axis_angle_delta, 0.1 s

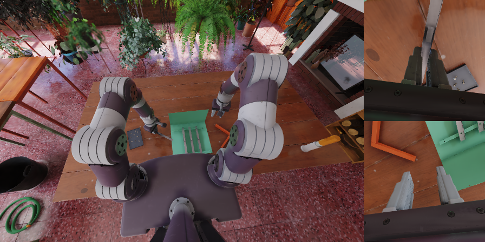R 398 -277 942, -1 0 -100, 25 97 0, 40. L 385 136 829, 0 0 -100, -83 56 0, 14. Base. Camera 9 -9 1590, 49 -6 -87, -12 -99 0

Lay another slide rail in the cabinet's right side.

right position: 0.0 0.0 0.0
left position: -0.9 -4.8 0.3; rotation: -0.02 0.01 -1.00 21.5; gripper: 1.0
base: 0.0 0.0 0.0
